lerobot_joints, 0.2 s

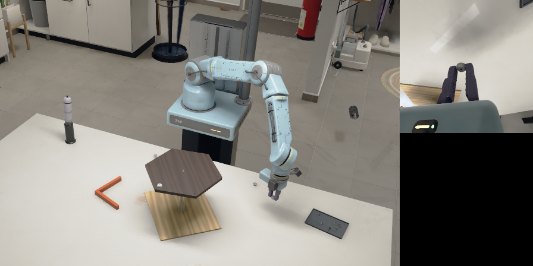R joints -62 65 -24 75 15 54 41, 467 477 90, 0 0 -100, 43 90 0, 17. Torso joints 586. Base. Camera 1853 623 1266, -79 -27 -56, -36 93 6
{"j1.pos": -62.2, "j2.pos": 64.6, "j3.pos": -23.7, "j4.pos": 74.6, "j5.pos": 15.3, "j6.pos": 54.5, "j7.pos": 41.0, "grip.pos": 24, "t1.pos": 585.8, "forward.pos": 0.0, "left.pos": 0.0, "turn_left.pos": 0.0}

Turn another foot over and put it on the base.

{"j1.pos": -58.3, "j2.pos": 62.3, "j3.pos": -23.6, "j4.pos": 71.9, "j5.pos": 10.9, "j6.pos": 59.6, "j7.pos": 35.0, "grip.pos": 19, "t1.pos": 585.9, "forward.pos": 0.0, "left.pos": 0.1, "turn_left.pos": 0.0}
